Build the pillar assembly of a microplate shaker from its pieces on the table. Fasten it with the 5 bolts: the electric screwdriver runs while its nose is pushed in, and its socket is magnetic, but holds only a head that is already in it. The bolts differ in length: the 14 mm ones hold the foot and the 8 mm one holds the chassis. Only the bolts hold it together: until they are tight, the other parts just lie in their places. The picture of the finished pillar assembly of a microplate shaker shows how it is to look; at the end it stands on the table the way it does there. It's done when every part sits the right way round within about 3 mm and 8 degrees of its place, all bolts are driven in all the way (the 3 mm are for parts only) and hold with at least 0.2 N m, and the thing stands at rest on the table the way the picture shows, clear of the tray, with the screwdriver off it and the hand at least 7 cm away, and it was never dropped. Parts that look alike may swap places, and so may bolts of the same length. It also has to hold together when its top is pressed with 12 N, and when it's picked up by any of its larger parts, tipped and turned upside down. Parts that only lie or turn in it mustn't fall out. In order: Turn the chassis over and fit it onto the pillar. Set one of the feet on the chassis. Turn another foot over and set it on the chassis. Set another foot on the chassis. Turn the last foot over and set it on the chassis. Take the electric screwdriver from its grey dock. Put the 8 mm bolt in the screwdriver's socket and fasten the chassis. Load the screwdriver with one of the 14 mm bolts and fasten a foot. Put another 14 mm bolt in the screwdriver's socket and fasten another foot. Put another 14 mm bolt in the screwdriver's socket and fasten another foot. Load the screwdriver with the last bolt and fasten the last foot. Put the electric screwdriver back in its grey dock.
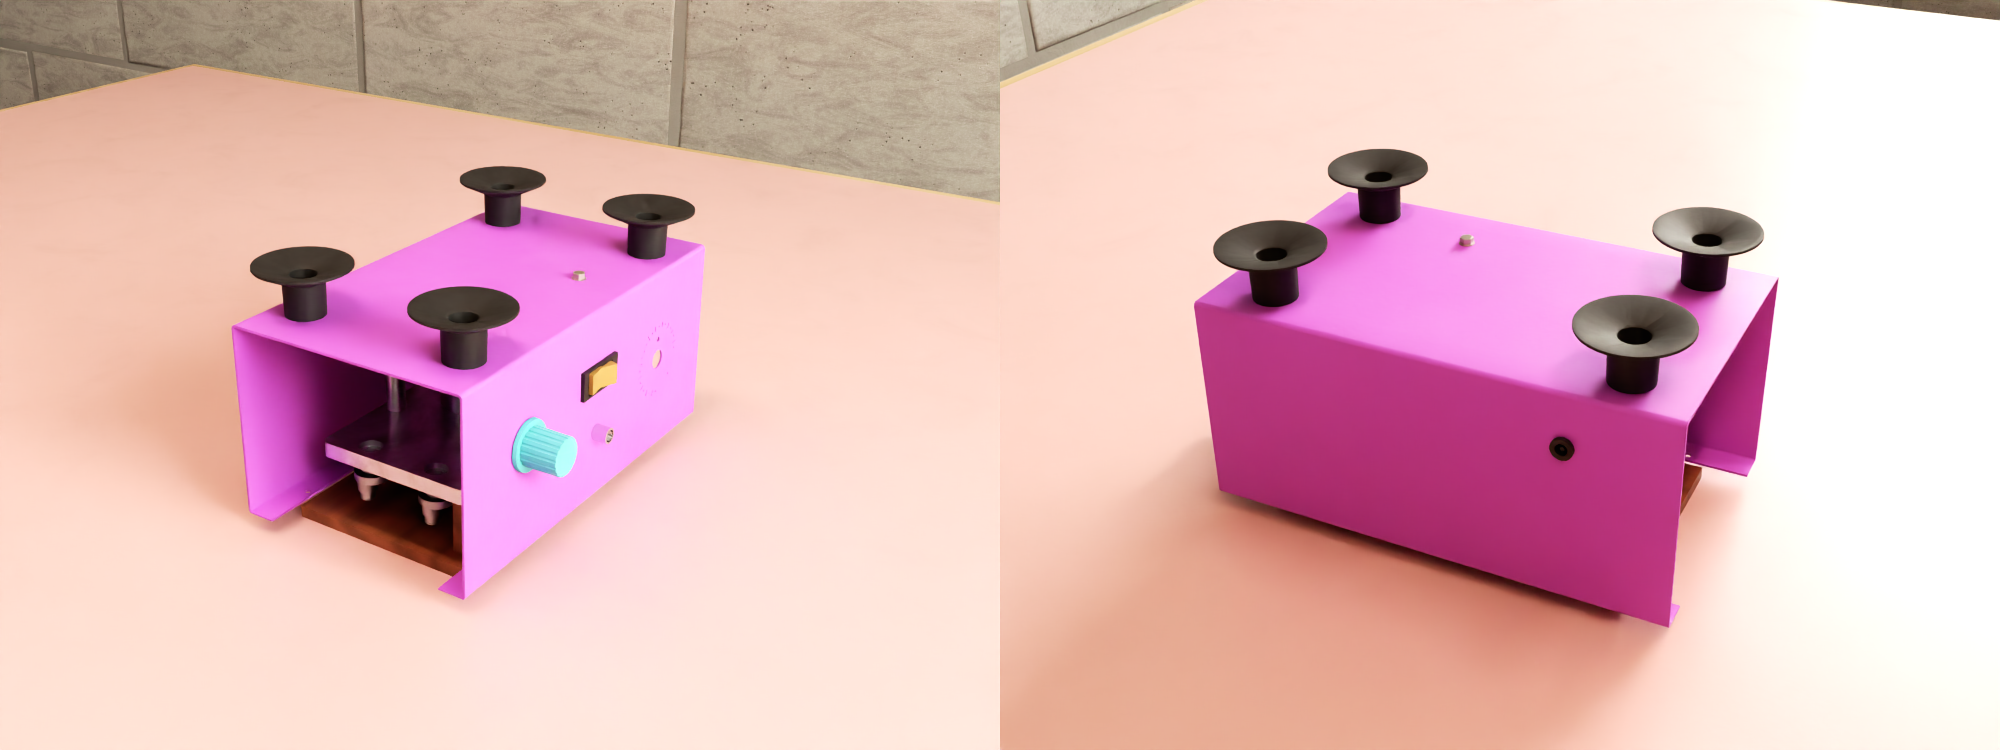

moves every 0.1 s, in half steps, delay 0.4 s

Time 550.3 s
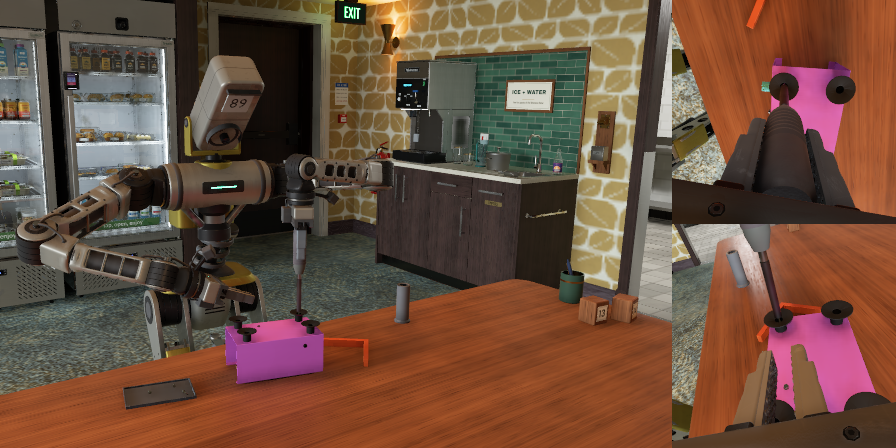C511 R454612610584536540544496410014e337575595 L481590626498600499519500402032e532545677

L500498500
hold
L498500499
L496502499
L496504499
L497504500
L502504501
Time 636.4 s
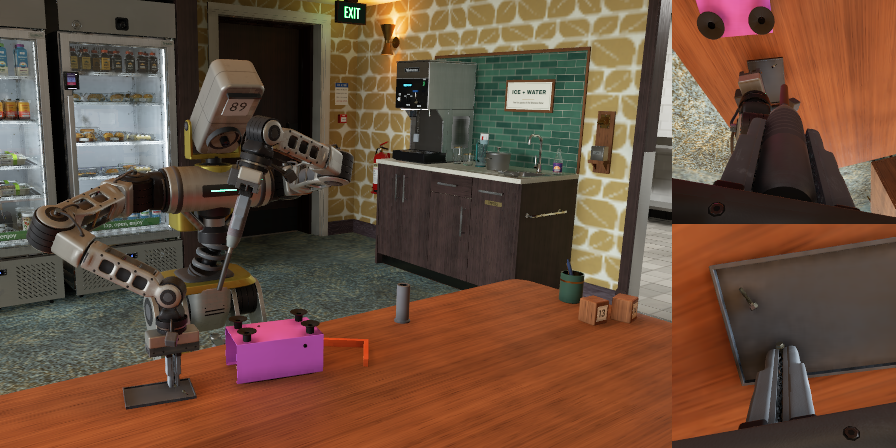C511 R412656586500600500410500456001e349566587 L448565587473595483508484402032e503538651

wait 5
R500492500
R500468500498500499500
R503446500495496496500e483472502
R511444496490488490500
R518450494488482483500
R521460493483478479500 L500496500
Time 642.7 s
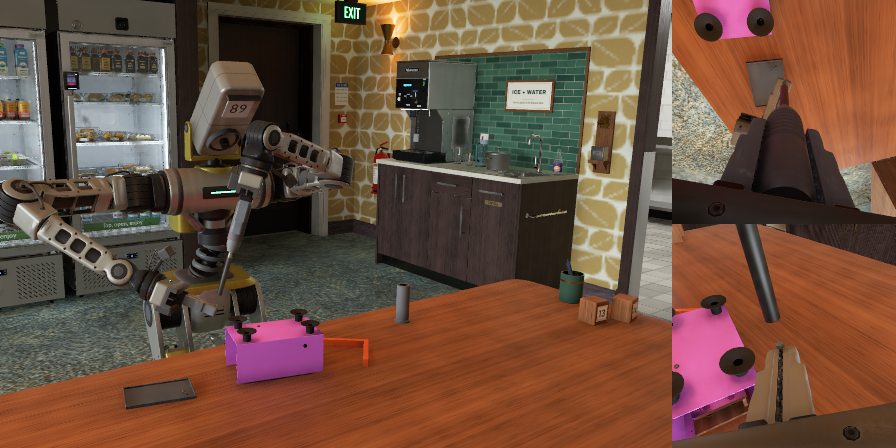C511 R438609579593535492499481402002e326554599 L448568586473595483508484402032e503540651

L500506500
L500506500
hold
L498500499
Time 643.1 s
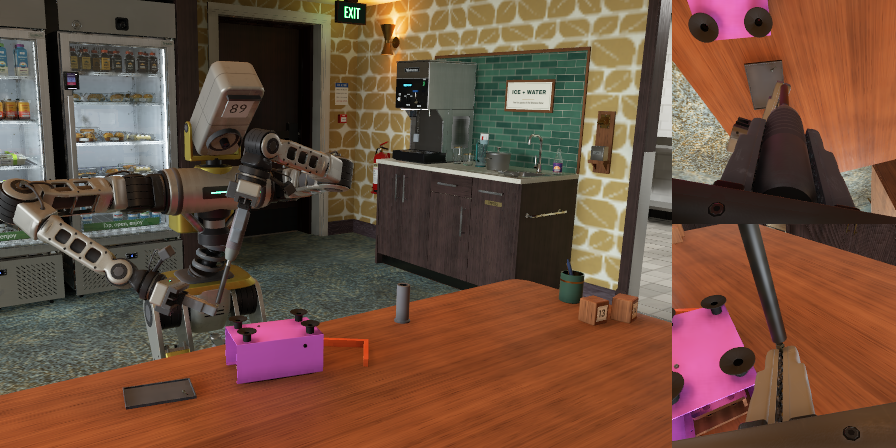C511 R438609579593535492499481402002e326554599 L448571585473595483508484402032e503542650

hold
L496498499
L496500502
L495500503
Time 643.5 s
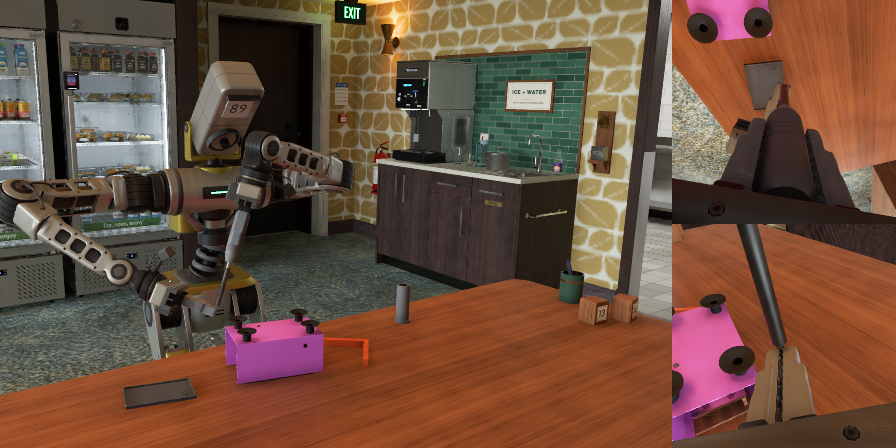C511 R438609578593536492499481402002e326554599 L448573585473595482508484402032e503542650

L498500503
L499500504
L502502504
L503502502
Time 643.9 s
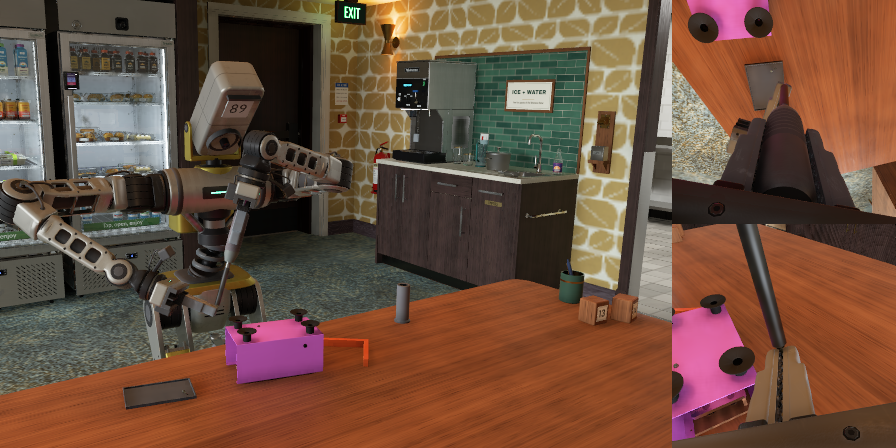C511 R438609578593535492499481402002e326554599 L447572585474595483507484402032e502542650

L503502500
L501502498
L497506498
L494508498
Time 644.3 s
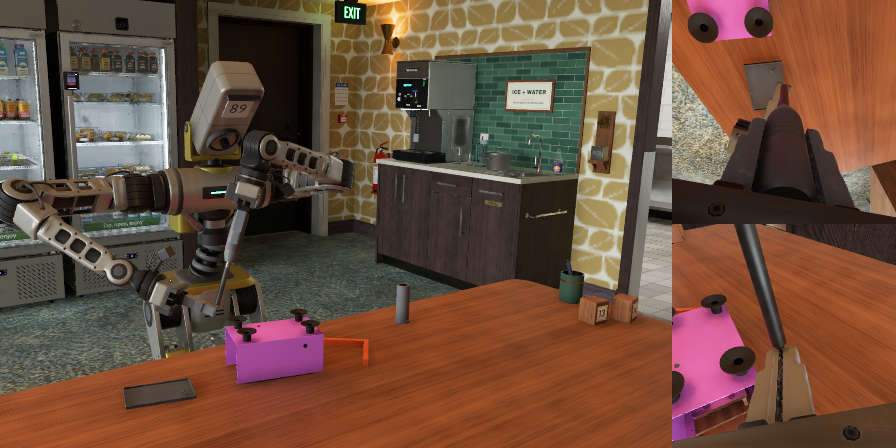C511 R438609579593535492499481402002e326553599 L447573586474595482508483402032e503542651

L493510499
L493510499
L496510499
L496508499
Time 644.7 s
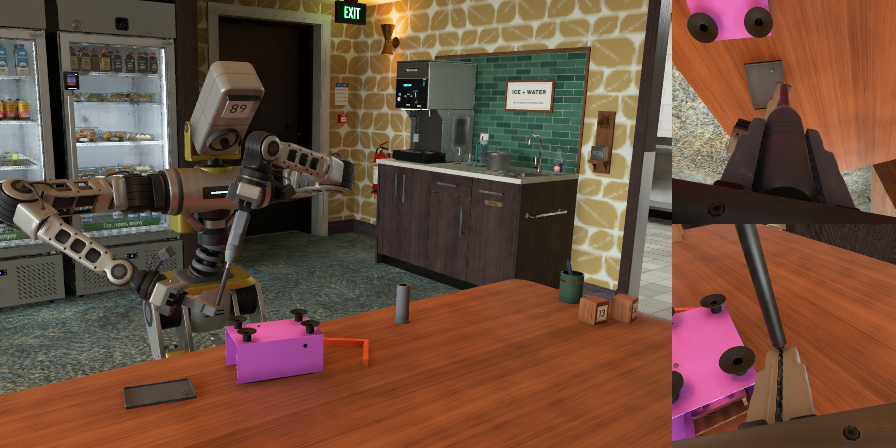C511 R438610578593536492499481402002e326554599 L447573586473595482508484402032e503542650

hold
L497504500
L500496500
L503492502
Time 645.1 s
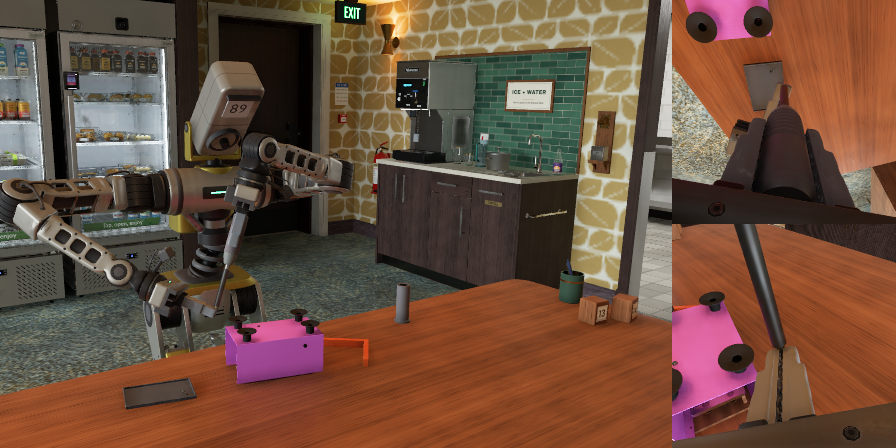C511 R438610578593536492498481402001e326554599 L447574585474595482508484402032e503543650

hold
hold
hold
hold
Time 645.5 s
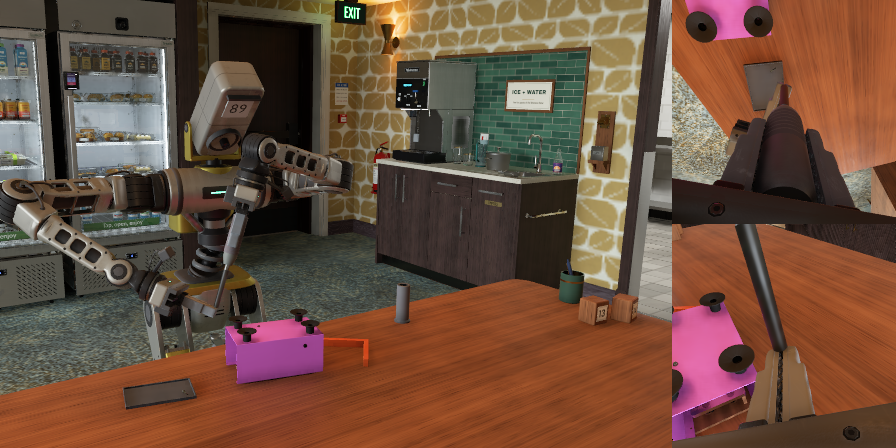C511 R438610578593536492498481402001e326554599 L446574585474595482508484402032e503543650

hold
hold
hold
hold
hold
hold
R500498500501500498500
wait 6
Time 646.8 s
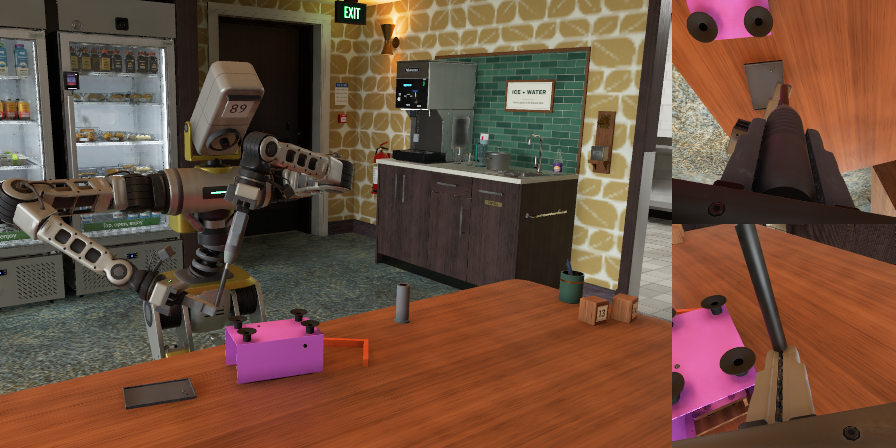C511 R438609579593535492499482402002e326553599 L447573585473595482508484402032e503542650

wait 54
R500500500500500500515
R500500500500500500512
hold
hold
L500494500
L505476504
L507462513501500498500
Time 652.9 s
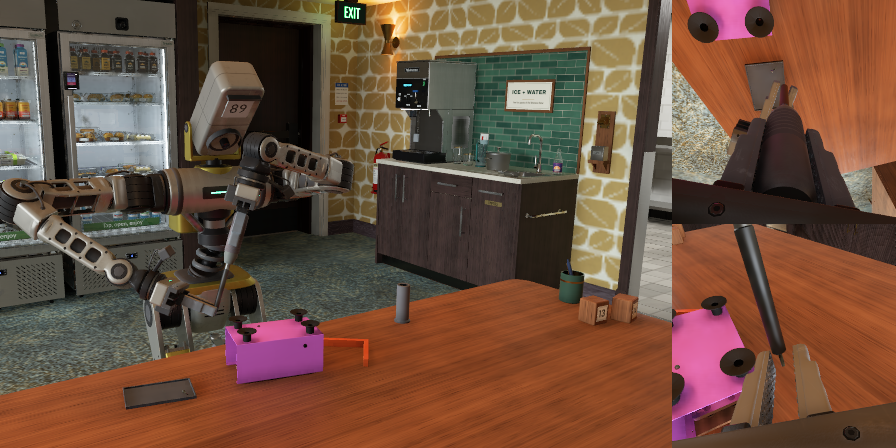C511 R438609579593535492499481402014e327553599 L447573586473595483508484402032e503543650

L506480538506502489500
L498512562511506483500
L491532574513506480500
L489536575514506478500
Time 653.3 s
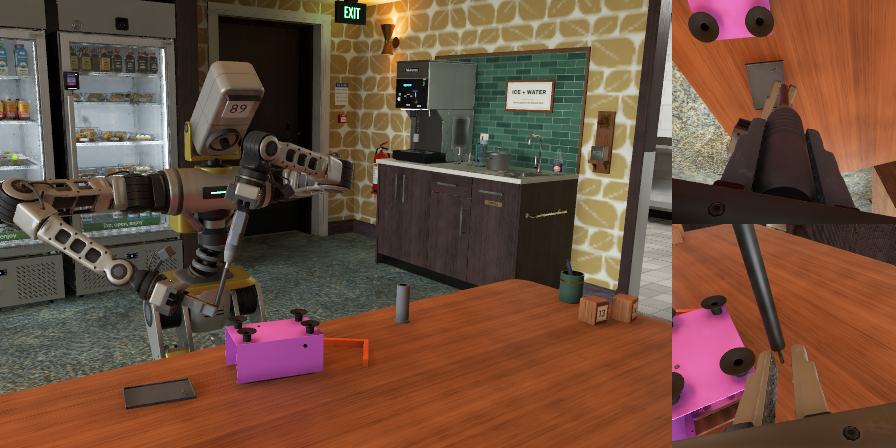C511 R438609578593535492499482402014e327553599 L447572586473595483508484402032e503542650

L490534571514506478500
L491530564514506483500
L493522548510504487500
L495516532506502492500
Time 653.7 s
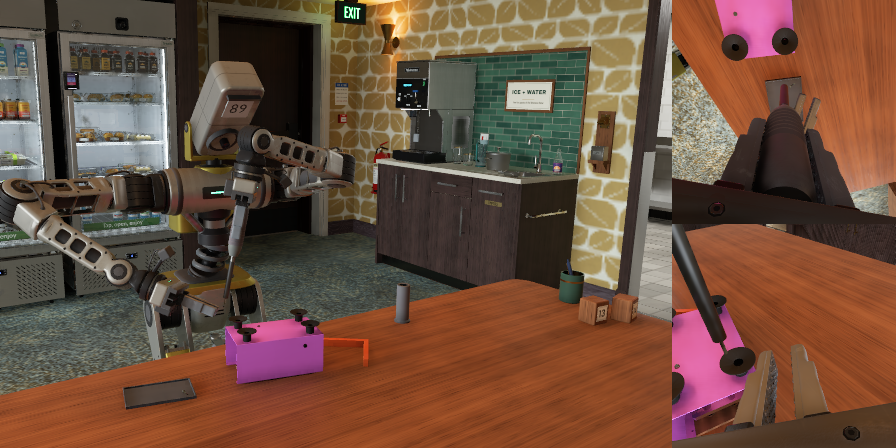C511 R438609578593535492499482402014e327553599 L447573597483598489503490401032e505539652

L496508518
L499502507501500498500
hold
hold
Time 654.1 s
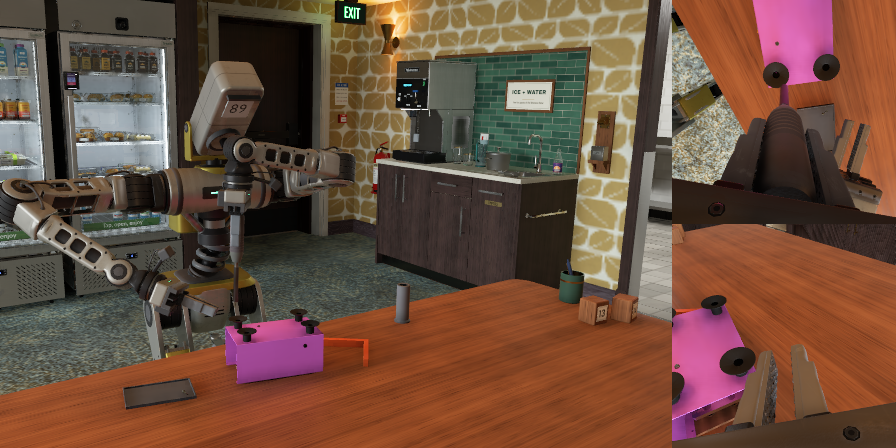C511 R438609579593535492499482402014e327553599 L445579610496600499499499400032e505539652

hold
hold
hold
hold
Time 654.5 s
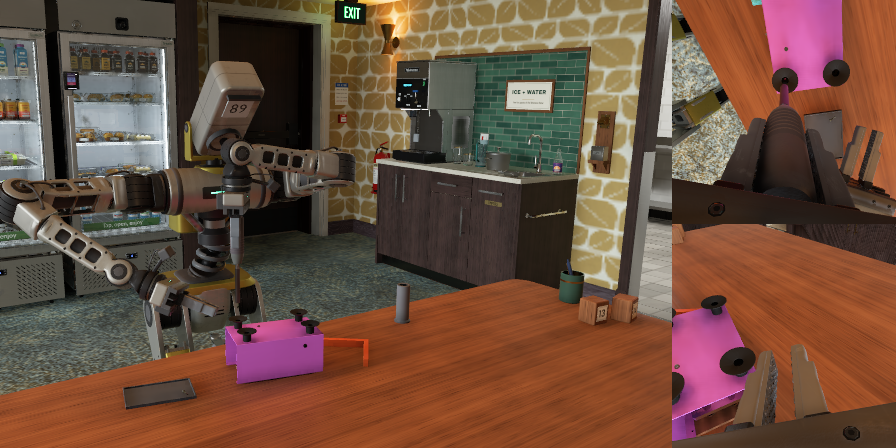C511 R438609579593535492499482402014e327553599 L445580613498600500498500400032e505539652

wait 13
L498506499
L498518499
L500528500
L501530498
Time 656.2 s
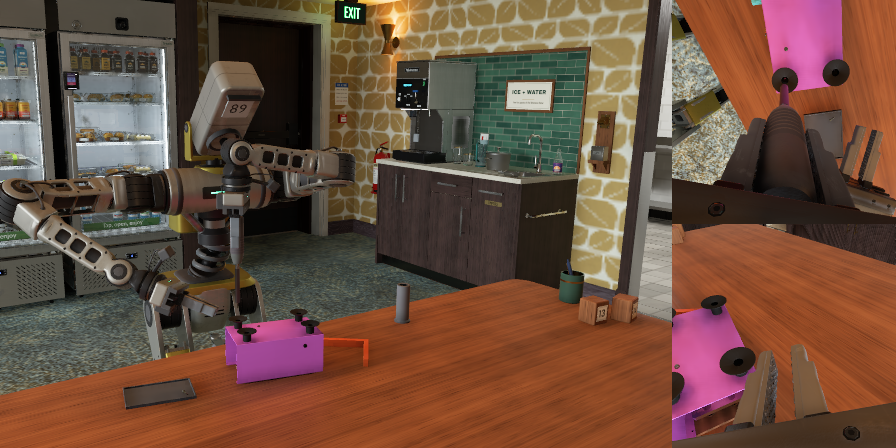C511 R438609579593535492499482402014e327553599 L445580613498600500498500400032e505539652

L501526498
L502520501
L500516503
L500514500
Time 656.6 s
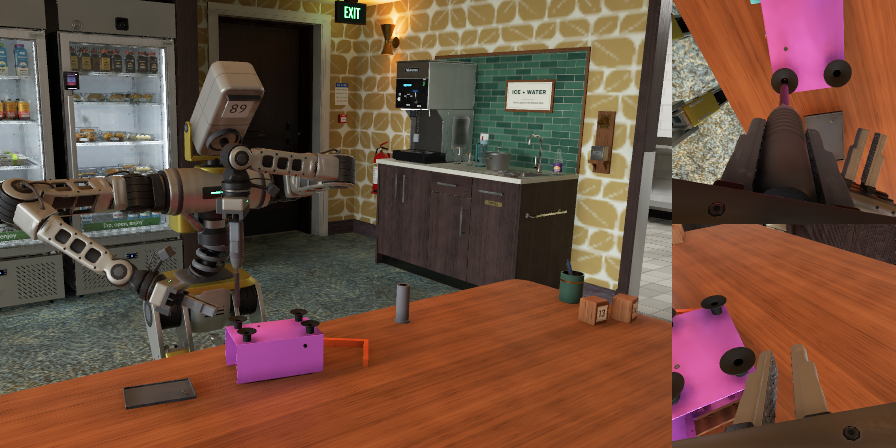C511 R438609578593535492499482402014e327553599 L445583613499600500498500400032e505540652

L500508500
hold
hold
hold
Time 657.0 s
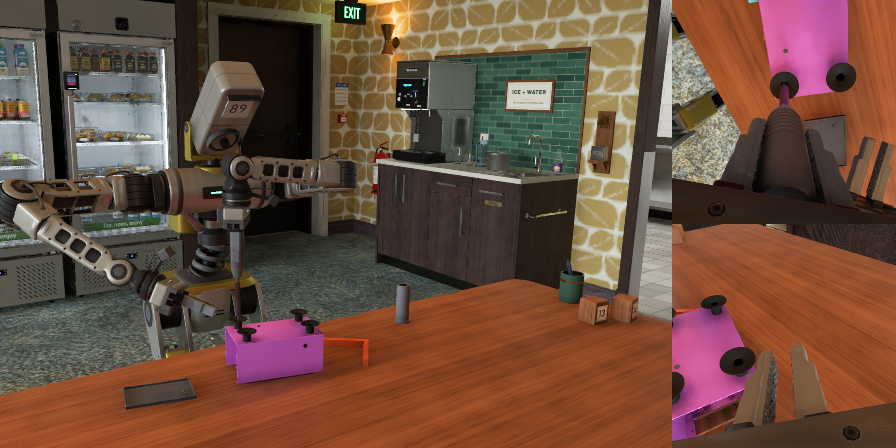C511 R438609579593535492499482402014e327553599 L445589613498600500498500400032e506543652

hold
hold
hold
hold
hold
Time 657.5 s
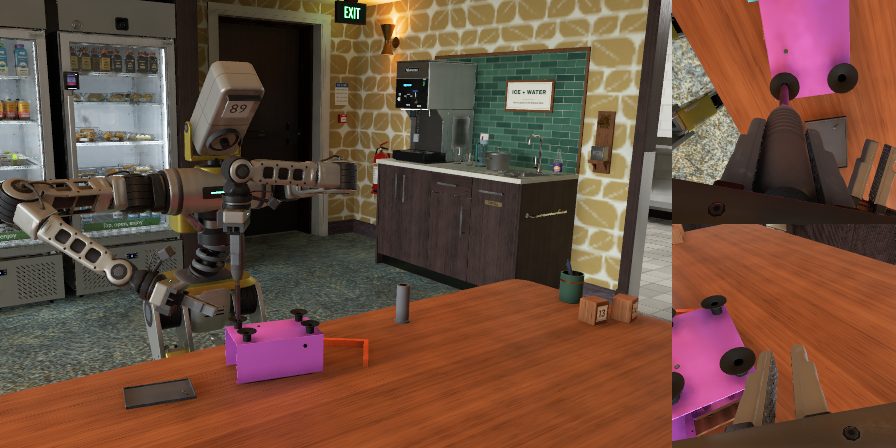C511 R438609579593535492499482402014e327553599 L445591613498600500498500400032e506544652

hold
L498502499
L500508497
L500512497
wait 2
L498506499
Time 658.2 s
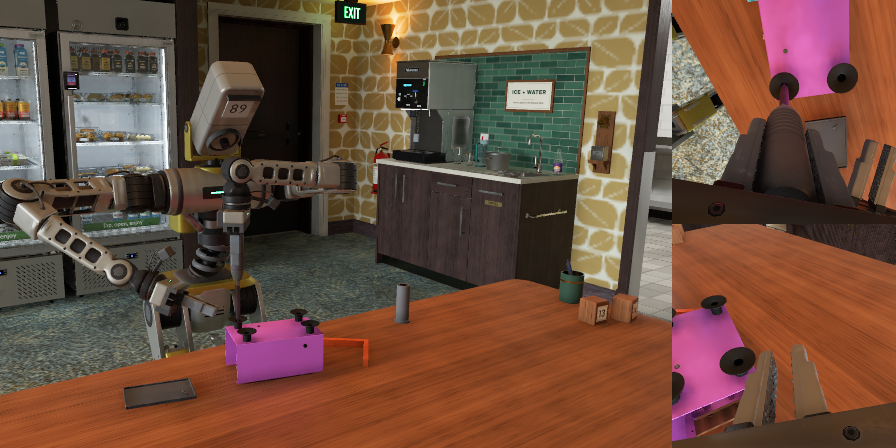C511 R438609579593535492499482402014e327553599 L445591612498600500498500400032e506544651

hold
hold
L500498500
L500486503
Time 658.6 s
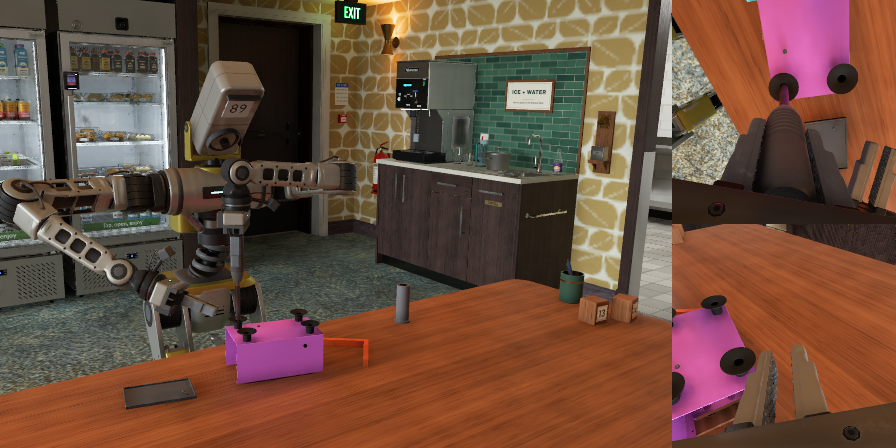C511 R438609579593535492499482402014e327553599 L445591612499600500498500400032e506544651

L500484503
hold
hold
hold
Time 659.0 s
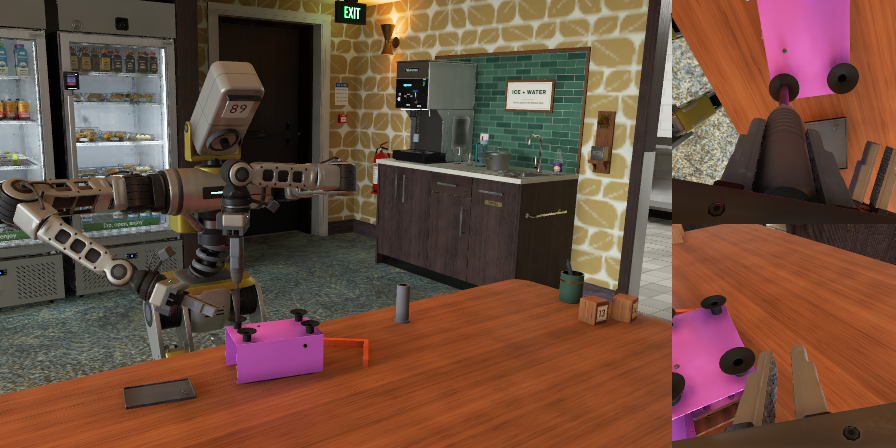C511 R438609578593535492499482402014e327553599 L445592612498600500498500400032e506545651

hold
hold
hold
hold
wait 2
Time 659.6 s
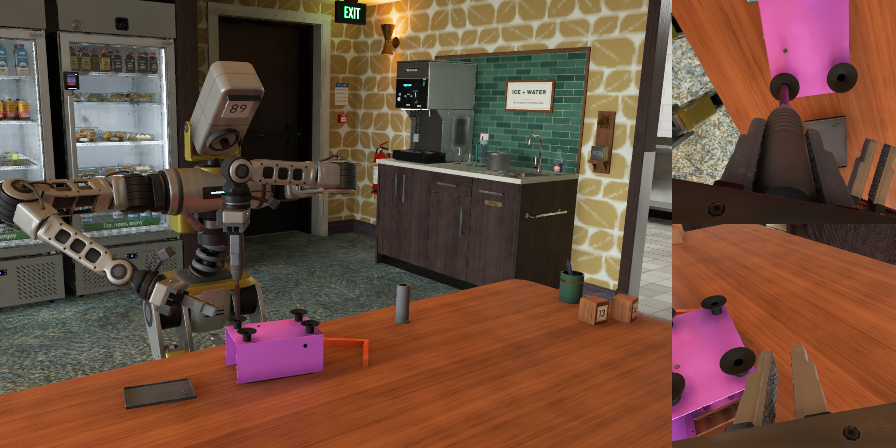C511 R438609579593535492499482402014e327553599 L445590612498600500498500400032e506544651

L498502499
L497508498
L497512498
hold
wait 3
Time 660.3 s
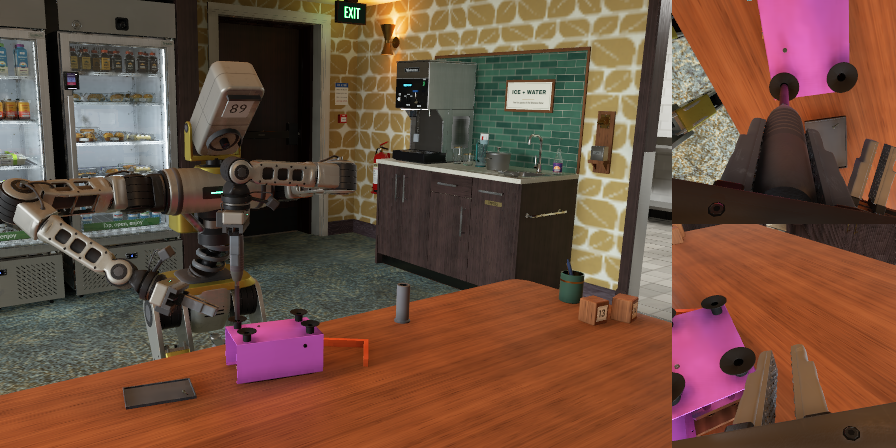C511 R438609579593535492499482402014e327553599 L445591612499600500498500400032e505544651

hold
L500500500
L502504501
L500506503
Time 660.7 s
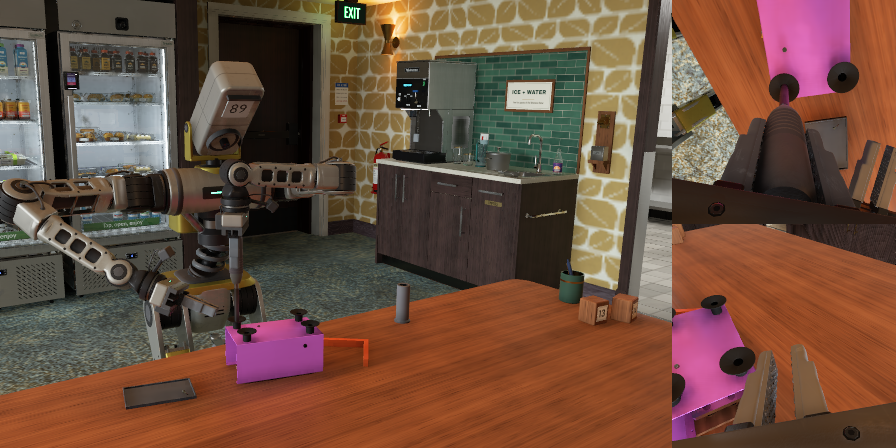C511 R438609578593535492499482402014e327553599 L444592612499600500498500400032e505545651

L502506501
L504506501
L509506502
L503506502
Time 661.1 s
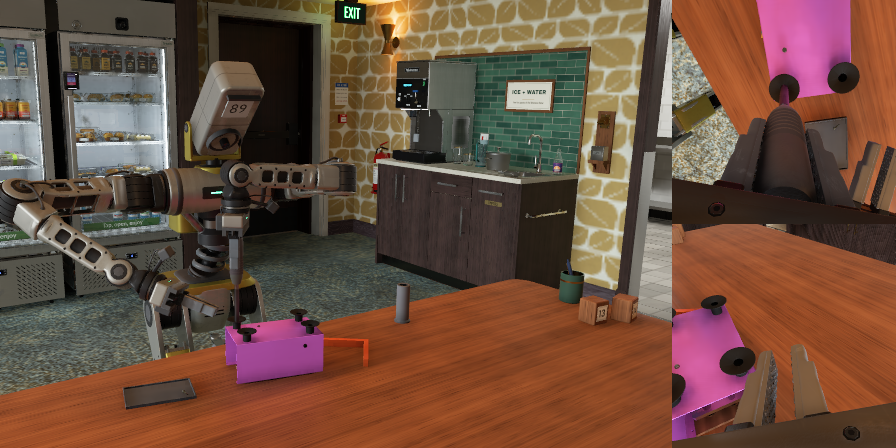C511 R438609579593535492499482402014e327553599 L445593612498600500498500400032e506545651

L498506503
L500504503
L506504502
L506504502
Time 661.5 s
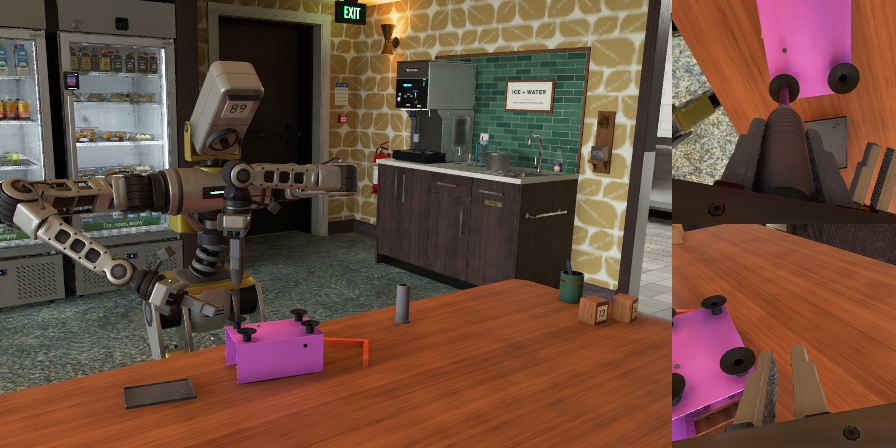C511 R438609579593535492499482402014e327553599 L445593612497600499498499400032e506545652

L498504503
L498504503
L503504502
L503504502
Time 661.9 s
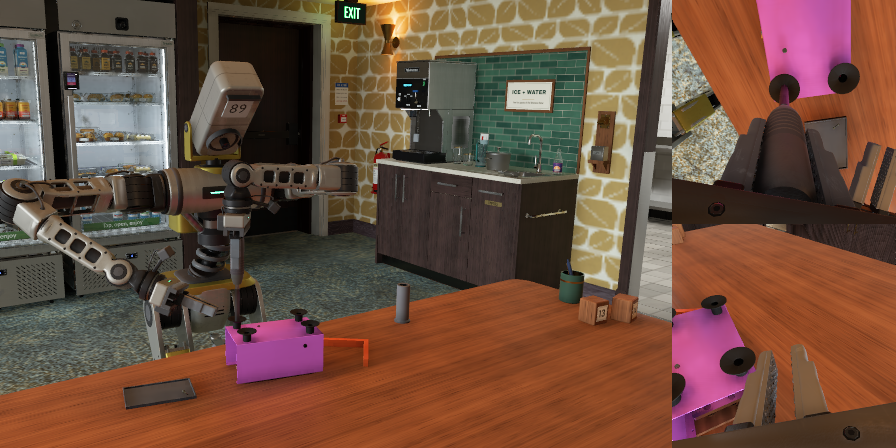C511 R438609579593535492499482402014e327553599 L445593612497600499498499400032e507545652

L496504502
L494506501
L501506498
L504508498
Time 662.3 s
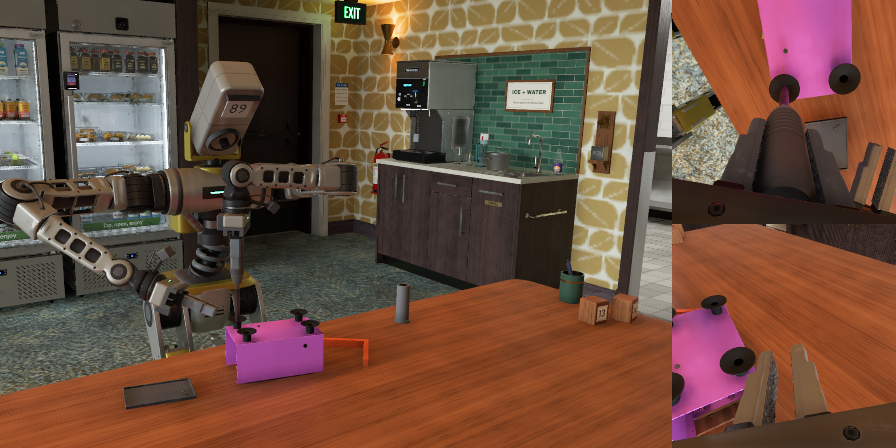C511 R438609579593535492499482402014e327553599 L445593613498600499498499400032e506545652

L503510500
L503510500
hold
hold
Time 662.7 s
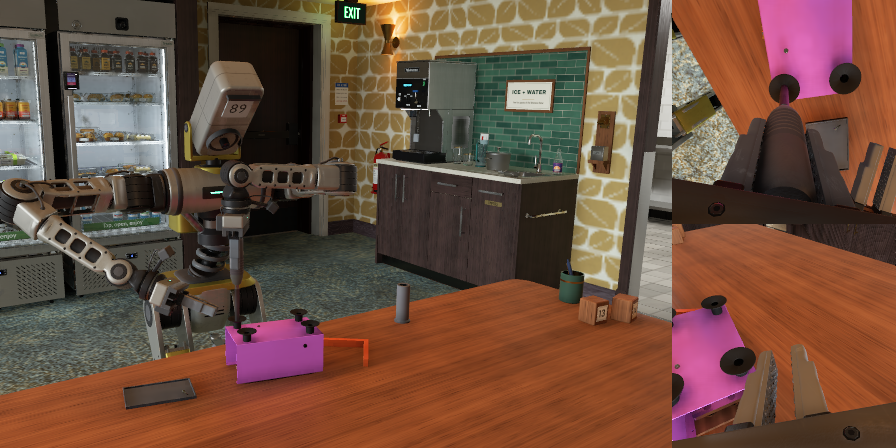C511 R438609579593535492499482402014e327553599 L445593613498600500498500400032e506545651

hold
hold
L500508500
hold
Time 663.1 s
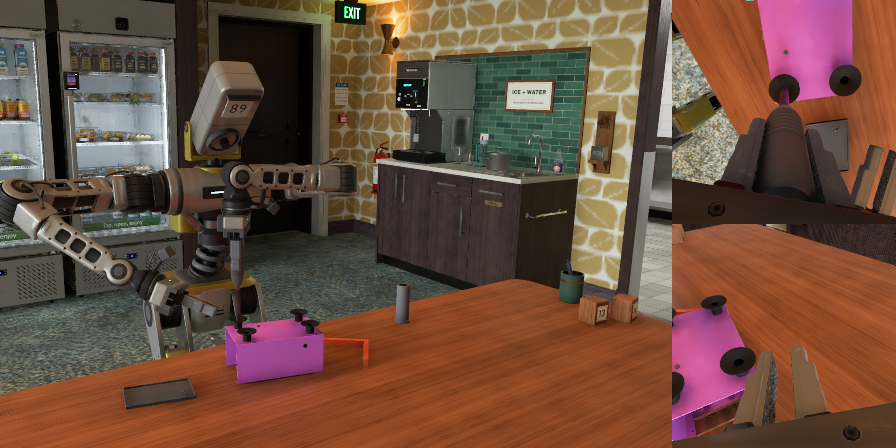C511 R438609579593535492499482402014e327553599 L445594613499600500498500400032e506545651

hold
hold
hold
L500508500
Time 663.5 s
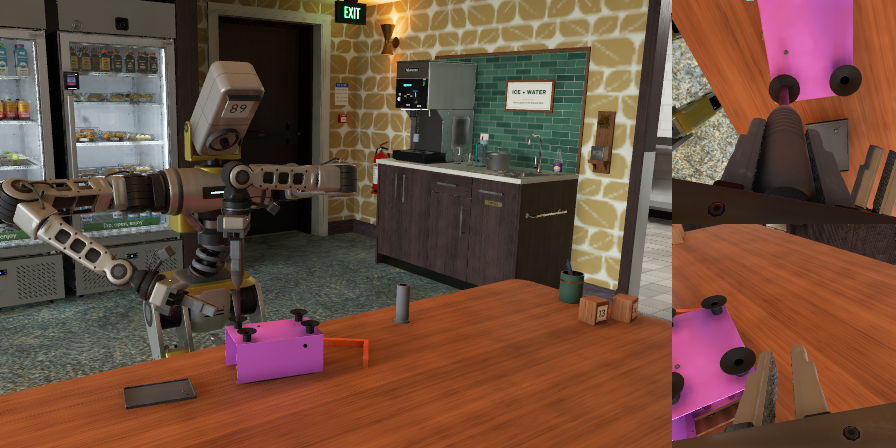C511 R438609579593535492499482402014e327553599 L445594613499600500498500400032e506545651

hold
hold
hold
L500508500
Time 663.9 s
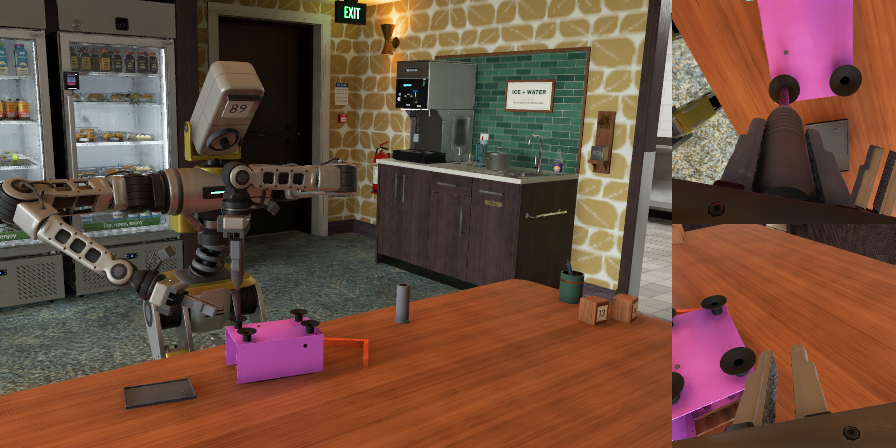C511 R438609579593535492499482402014e327553599 L445594613499600500498500400032e506545651

hold
hold
hold
hold
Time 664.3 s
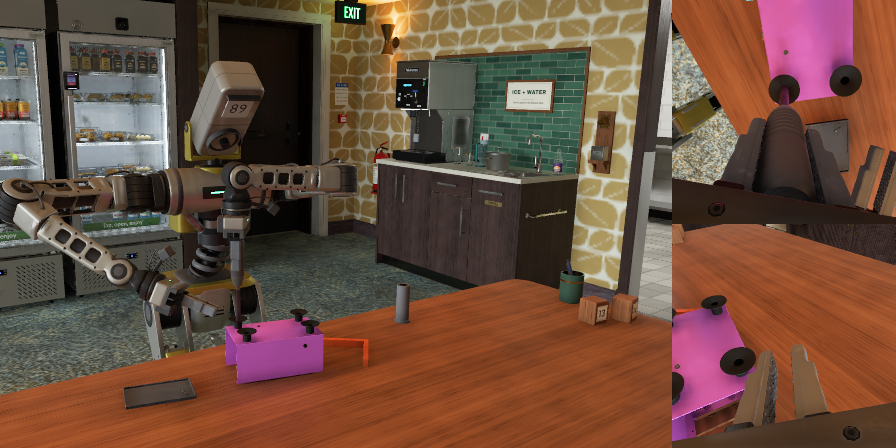C511 R438609579593535492499482402014e327553599 L445594613499600500498500400032e506545651

hold
L500508500
hold
hold
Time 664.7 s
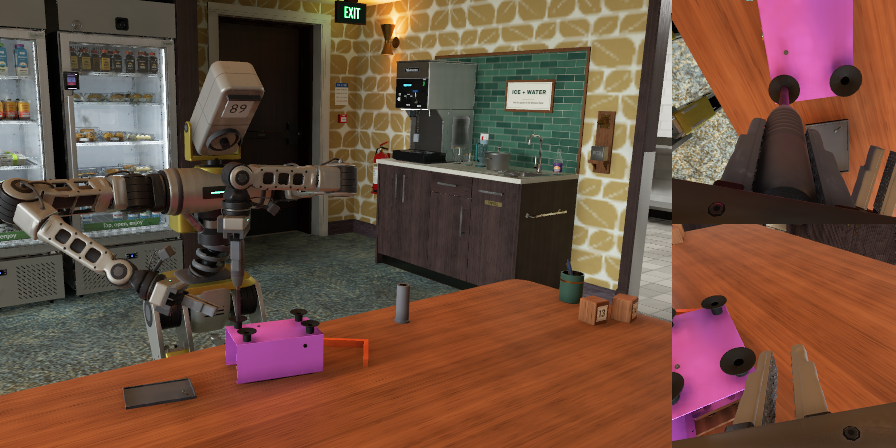C511 R438609579593535492499482402014e327553599 L445594613499600500498500400032e506546651

hold
hold
hold
Le502492501
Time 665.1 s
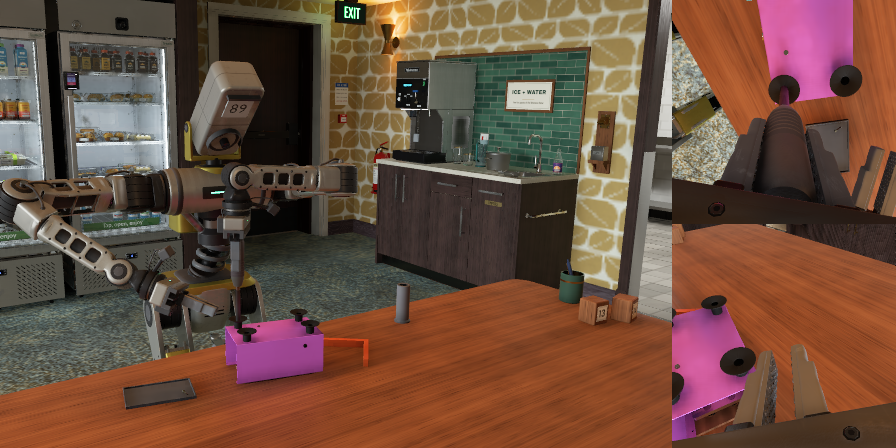C511 R438609579593535492499482402014e327553599 L445594613499600500498500400032e506546651

hold
hold
hold
hold
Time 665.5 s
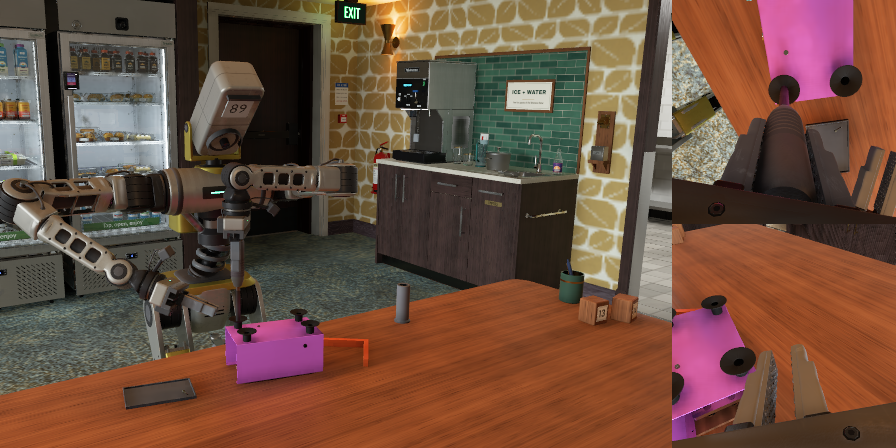C511 R438609579593535492499482402014e327553599 L445594613499600500498500400032e506546651

L500508500
hold
hold
hold
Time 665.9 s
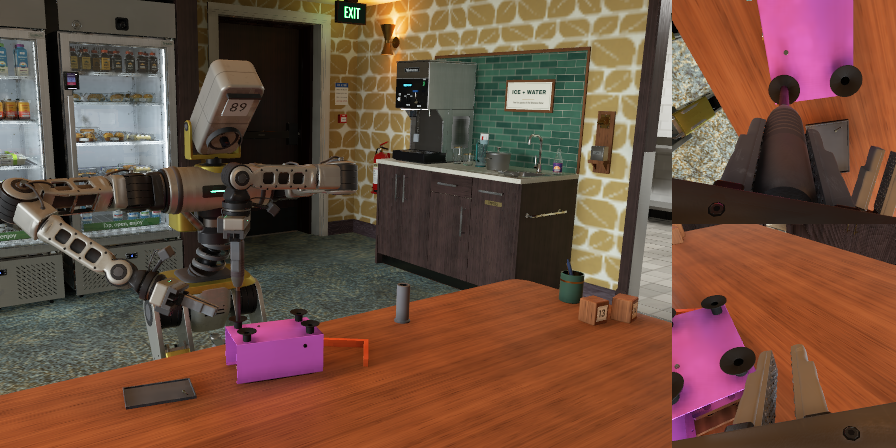C511 R438609579593535492499482402014e327553599 L445594613499600500498500400032e506544651

hold
L500508500
hold
hold
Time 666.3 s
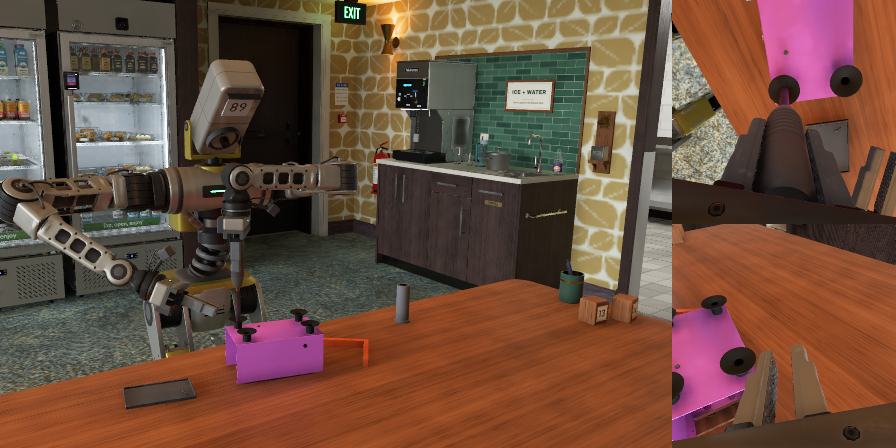C511 R438609579593535492499482402014e327553599 L445595613499600500498500400032e506544651

hold
L500508500
hold
hold
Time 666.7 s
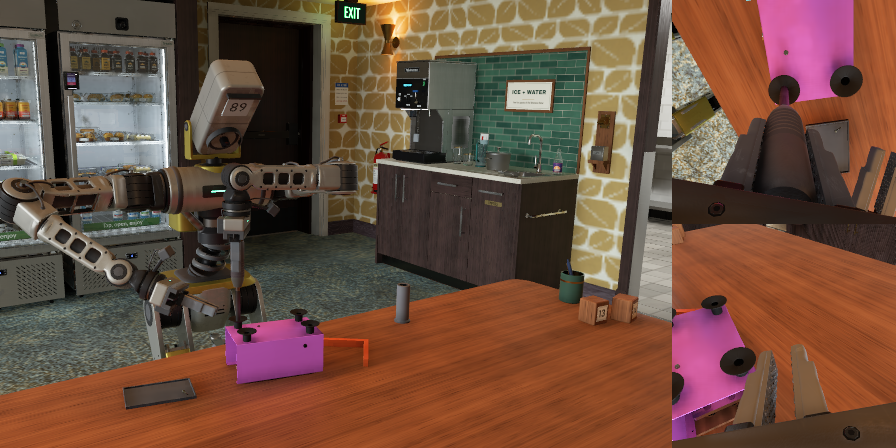C511 R438609579593535492499482402014e327553599 L445595613499600500498500400032e506544651

hold
hold
hold
hold
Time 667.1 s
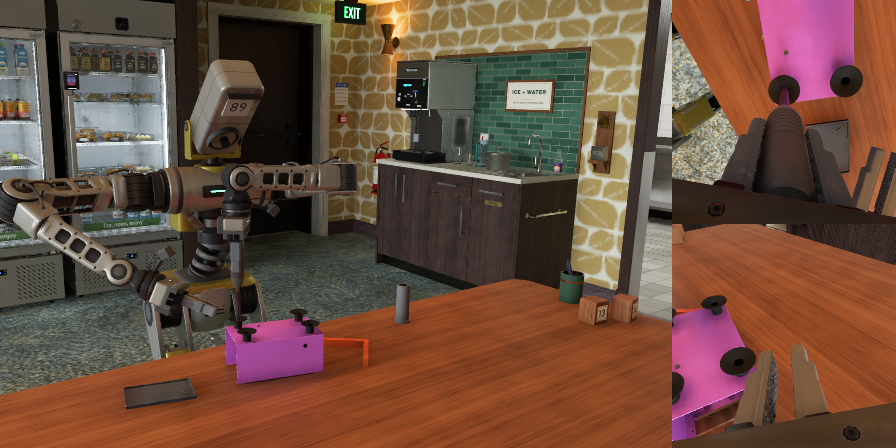C511 R438609579593535492499482402014e327553599 L445595613499600500498500400032e506544651

hold
L500508500
hold
hold
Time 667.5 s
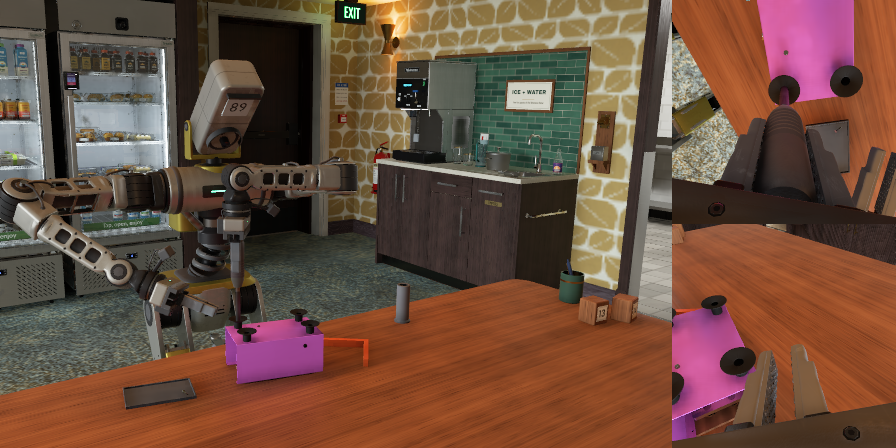C511 R438609579593535492499482402014e327553599 L445595613499600500498500400032e506544651

hold
hold
hold
hold
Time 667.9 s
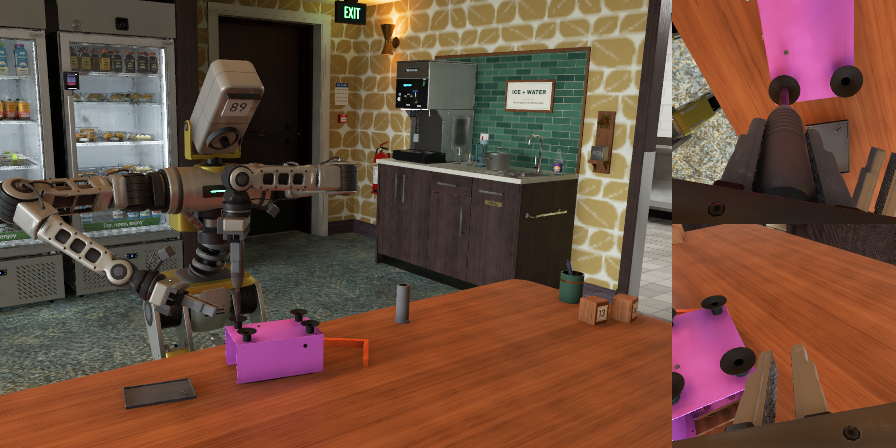C511 R438609579593535492499482402014e327553599 L445595613499600500498500400032e506545651

hold
hold
hold
hold
hold
Le500494503
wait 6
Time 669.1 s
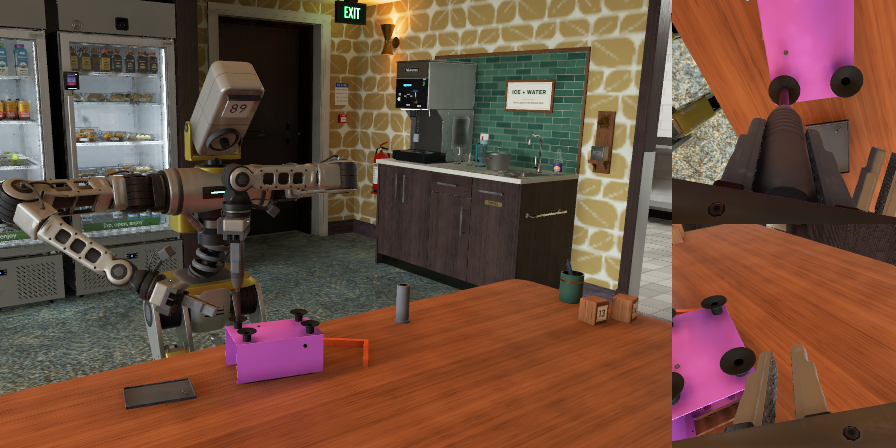C511 R438609579593535492499481402014e327553599 L445595613499600500498500400032e506543652

hold
hold
hold
hold
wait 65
